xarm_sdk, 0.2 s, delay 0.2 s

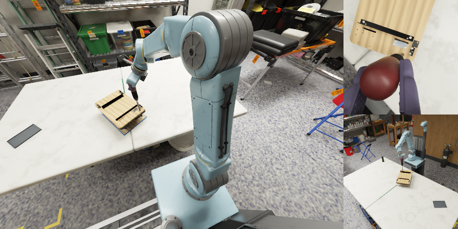R 546 178 296, 27 45 -85, 86 -50 1, 34. Base. Camera 11 159 661, 59 -21 -78, -34 -94 0
arm.set_servo_cartesian([546.0, 178.5, 296.5, 179.4, -31.3, 60.0])
arm.set_gripper_position(405)
base.move(0.0, 0.0, 0.0)

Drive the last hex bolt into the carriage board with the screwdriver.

arm.set_servo_cartesian([543.8, 177.4, 297.4, 179.3, -31.7, 50.7])
arm.set_gripper_position(305)
base.move(-0.1, 0.2, 0.0)
